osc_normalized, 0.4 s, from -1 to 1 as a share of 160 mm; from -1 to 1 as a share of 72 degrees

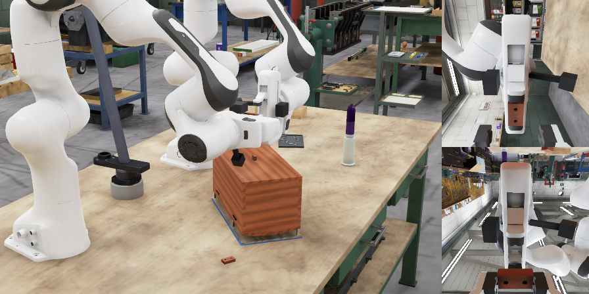R 450 -64 321, 0 100 0, -100 0 0, 30. L 450 -22 321, 0 -100 0, 0 0 -100, 43. Camera 1131 -1455 757, -46 83 -32, 88 48 -1

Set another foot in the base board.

[0.000, 0.000, 0.000, 0.000, 0.000, 0.000, 0.99, 0.000, -0.052, 0.000, 0.000, 0.000, 0.000, -0.07]
